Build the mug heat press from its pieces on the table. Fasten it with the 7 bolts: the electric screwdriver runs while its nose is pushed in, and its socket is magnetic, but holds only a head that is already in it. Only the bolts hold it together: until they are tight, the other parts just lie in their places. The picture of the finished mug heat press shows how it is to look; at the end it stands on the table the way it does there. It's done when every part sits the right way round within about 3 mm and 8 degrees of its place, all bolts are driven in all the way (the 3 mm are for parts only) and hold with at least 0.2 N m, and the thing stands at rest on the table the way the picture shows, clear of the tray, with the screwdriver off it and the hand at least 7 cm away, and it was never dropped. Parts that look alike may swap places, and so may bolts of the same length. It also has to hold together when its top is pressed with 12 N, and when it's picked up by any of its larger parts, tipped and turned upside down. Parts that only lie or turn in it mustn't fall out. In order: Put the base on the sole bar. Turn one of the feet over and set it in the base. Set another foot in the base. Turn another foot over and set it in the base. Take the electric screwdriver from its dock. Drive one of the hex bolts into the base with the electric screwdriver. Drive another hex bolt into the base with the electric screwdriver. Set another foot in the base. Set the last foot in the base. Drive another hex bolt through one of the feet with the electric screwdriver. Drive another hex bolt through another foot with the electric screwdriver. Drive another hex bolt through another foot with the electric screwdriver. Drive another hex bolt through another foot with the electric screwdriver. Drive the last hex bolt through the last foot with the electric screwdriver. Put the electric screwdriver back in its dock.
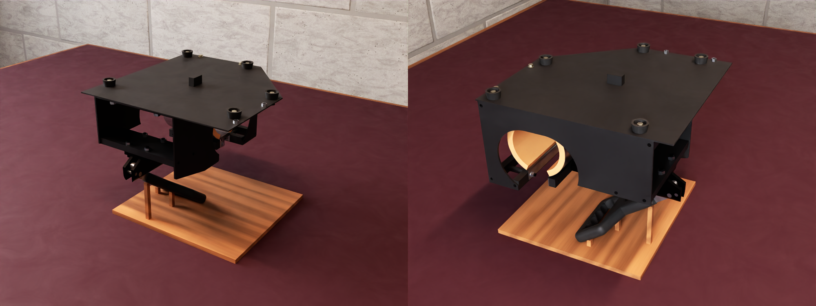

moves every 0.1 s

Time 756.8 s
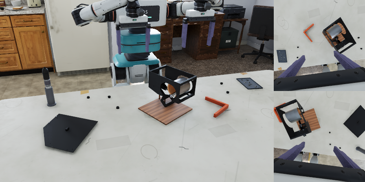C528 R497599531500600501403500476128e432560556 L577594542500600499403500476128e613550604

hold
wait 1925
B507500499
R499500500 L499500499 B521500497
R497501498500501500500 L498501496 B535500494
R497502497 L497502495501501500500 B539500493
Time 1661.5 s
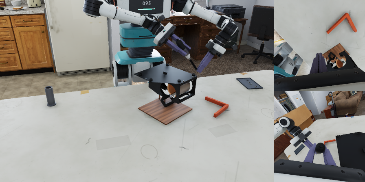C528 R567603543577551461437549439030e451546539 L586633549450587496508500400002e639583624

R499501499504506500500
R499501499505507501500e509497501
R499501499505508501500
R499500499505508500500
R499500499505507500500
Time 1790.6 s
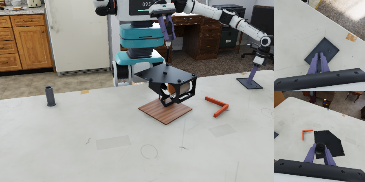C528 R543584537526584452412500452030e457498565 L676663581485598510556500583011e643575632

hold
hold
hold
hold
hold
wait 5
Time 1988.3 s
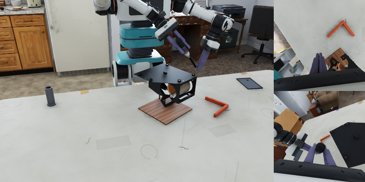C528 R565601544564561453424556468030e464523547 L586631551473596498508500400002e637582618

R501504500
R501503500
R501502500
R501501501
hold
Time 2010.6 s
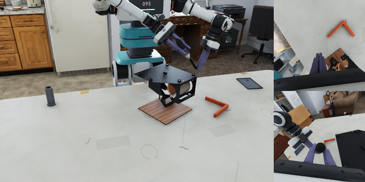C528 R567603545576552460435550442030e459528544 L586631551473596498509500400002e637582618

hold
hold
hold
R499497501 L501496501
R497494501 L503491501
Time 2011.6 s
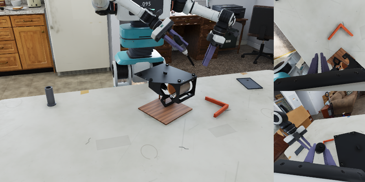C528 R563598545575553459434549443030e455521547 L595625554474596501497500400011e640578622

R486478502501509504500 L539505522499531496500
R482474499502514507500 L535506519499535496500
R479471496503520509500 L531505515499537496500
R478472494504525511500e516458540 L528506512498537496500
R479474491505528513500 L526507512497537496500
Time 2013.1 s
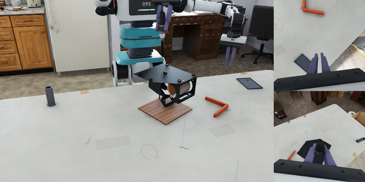C528 R529569520481583447409506542030e468500565 L636634574501600503412500548014e646564647

R475499469502505502500e491506491 L518507510497537503500
R475502469502504502500 L517507510497537503500
R478505468501503502500 L516506509497537504500
R482508467500503501500 L517506510498537504500
R488511471500502501500 L519507511499537504500
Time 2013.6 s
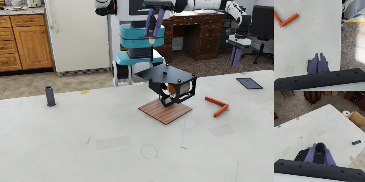C528 R515571500474584453413501550030e463505559 L647638580494600499471499596010e646558655

R493513477500501501500 L520509511500537504500
R500516484500501500500e508510494 L522510511500537504500
R506518489500501500500 L523512511500537504500
R507517494 L526514513501537504500
R506513498 L530516516502537503500
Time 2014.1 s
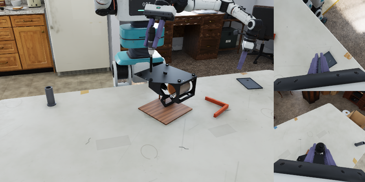C528 R515580492472584454414500552030e467511555 L660644587487599506540499591010e646561652

R503510500500500500500 L532519518502534502500
R501508501 L534524519502529502500e500510488
R500506501 L531527517501522501500
L524526512501515500500
L512523508501508499500
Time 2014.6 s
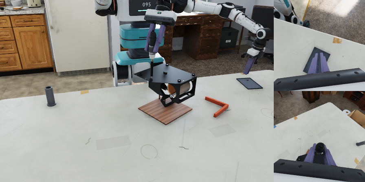C528 R516585492472584454414500552030e468513554 L676657596488598516579500562010e646568646

L504518502
L501510500
L500503500
hold
hold
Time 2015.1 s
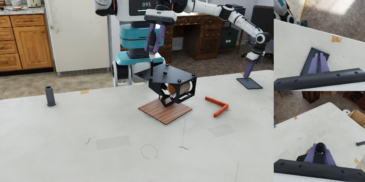C528 R516584492472584454414500552030e468513554 L677662596489598516580499560010e645570645

hold
hold
L500500500
hold
hold
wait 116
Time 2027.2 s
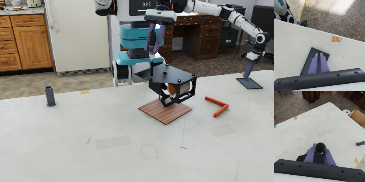C528 R516584492472584454414500552030e468513554 L677662596489598516580499560010e645570645

hold
hold
hold
hold
hold
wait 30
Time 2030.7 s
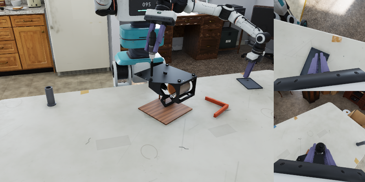C528 R516584492472584454414500552030e468513554 L677662596489598516580499560010e645570645

hold
hold
hold
hold
hold
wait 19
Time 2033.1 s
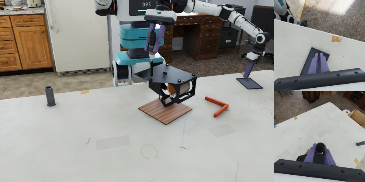C528 R516584492472584454414500552030e468513554 L677662596489598516580499560010e645570645

hold
hold
hold
hold
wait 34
R500500500
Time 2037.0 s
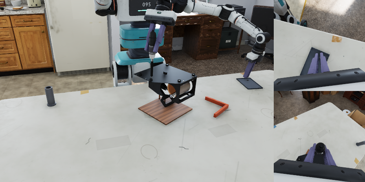C528 R516584492472584454414500552030e468513554 L677662596489598516580499560010e645570645

R499501500
R499501500
R499501500
R500502501
R500503501
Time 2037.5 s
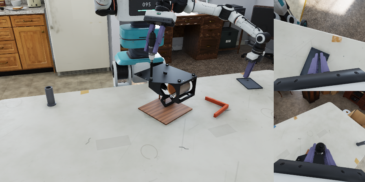C528 R515586492472584454414500552030e468514554 L677662596489598516580499560010e645570645

R500503501
R500502501
R500501500
R500501500
R500502500
hold
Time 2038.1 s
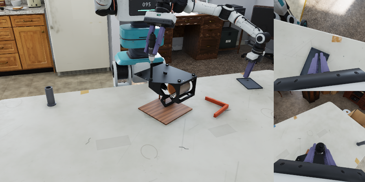C528 R515587492472584454414500552030e468514554 L677662596489598516580499560010e645570645

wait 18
R500501500
R500499500
R500498501
R499498501
hold
hold
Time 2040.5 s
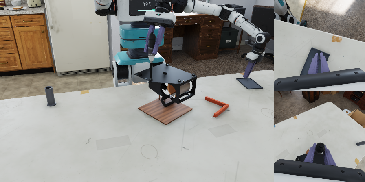C528 R515586492472584454414500552030e467514554 L677662596489598516580499560010e645570645

R500499499
R500500499
R500502500
R500502501
R500502501e503498501
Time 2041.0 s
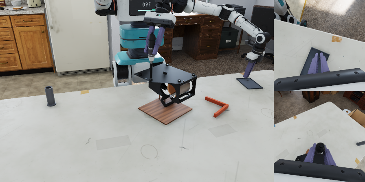C528 R515587492472584454414500552030e467514553 L677662596489598516580499560010e645570645

R500501500
hold
hold
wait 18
R501499500
hold
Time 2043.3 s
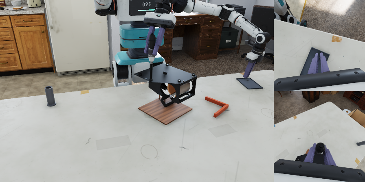C528 R515587492472584454414500552030e468514554 L677662596489598516580499560010e645570645

R501499500
R501500500
R500501500
R500502501
R500502501
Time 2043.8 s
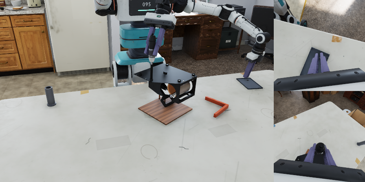C528 R515588492472584454414500552030e468514554 L677662596489598516580499560010e645570645

R500501500
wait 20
R500501500
R500502500
R500503500
R500504500
R500505499
R499505499
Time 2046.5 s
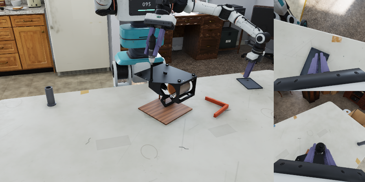C528 R515589492472584454414500552030e468514553 L677662596489598516580499560010e645570645

R499505499
hold
R500504500
hold
hold
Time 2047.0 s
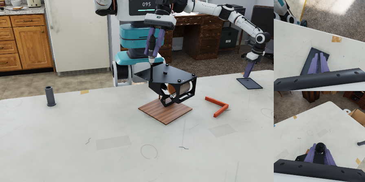C528 R515589492472584454414500552030e468515553 L677662596489598516580499560010e645570645

hold
hold
R499505499
hold
hold
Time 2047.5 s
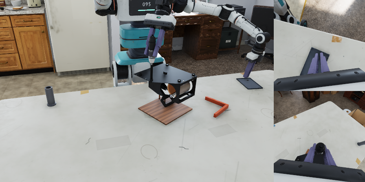C528 R515589492472584454414500552030e468515553 L677662596489598516580499560010e645570645

hold
R500504500
hold
R500505499
hold
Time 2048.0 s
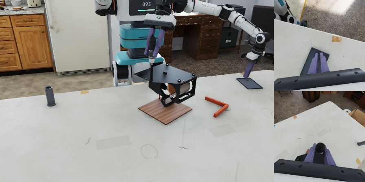C528 R515589492472584454414500552030e468515553 L677662596489598516580499560010e645570645

hold
R500505500
hold
hold
R500504500
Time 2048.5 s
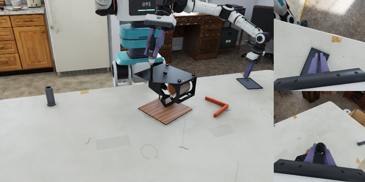C528 R515590492472584454414500552030e468515553 L677662596489598516580499560010e645570645

hold
R500505500
hold
R499505501
hold
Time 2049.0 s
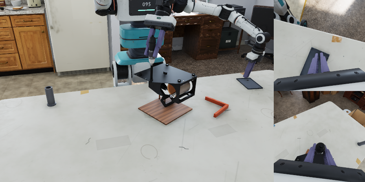C528 R515590492472584453414500552030e468515553 L677662596489598516580499560010e645570645

R500505500
hold
hold
hold
hold
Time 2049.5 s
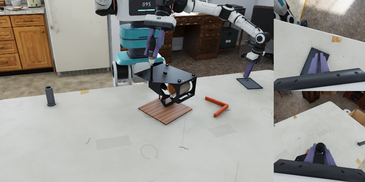C528 R515590492472584453414500552030e468515553 L677662596489598516580499560010e645570645

hold
R499505499
hold
hold
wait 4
R499503500
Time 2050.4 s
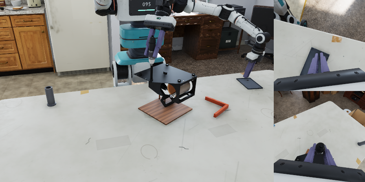C528 R515590492472584454414500551030e468515553 L677662596489598516580499560010e645570645

R499500500
R499498500
R499497500
R500495500
R500493500
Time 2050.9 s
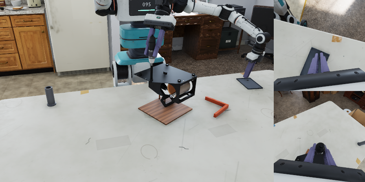C528 R515589492472584454414500551030e468515553 L677662596489598516580499560010e645570645

R500491501
R501493501
R500494500
R500493500
R500493500
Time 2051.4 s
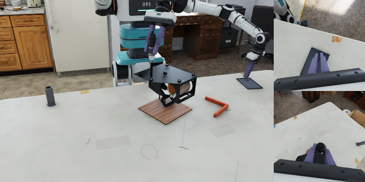C528 R515585492472584454414500552030e467514554 L677662596489598516580499560010e645570645

R500494500
R499496500
hold
hold
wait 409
L500500500500500500505
